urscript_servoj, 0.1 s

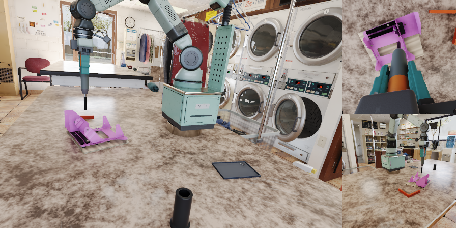R joints 26 35 38 98 -25 56 12, 494 -20 288, 1 0 -100, 17 -99 0, 30. Camera 500 835 371, -42 -86 -28, -91 41 10
servoj([0.4570, 0.6056, 0.6694, 1.7141, -0.4426, 0.9693, 0.2108])
rq_move(175)

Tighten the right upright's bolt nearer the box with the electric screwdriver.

servoj([0.4288, 0.6630, 0.6237, 1.7514, -0.4843, 0.8770, 0.2414])
rq_move(255)
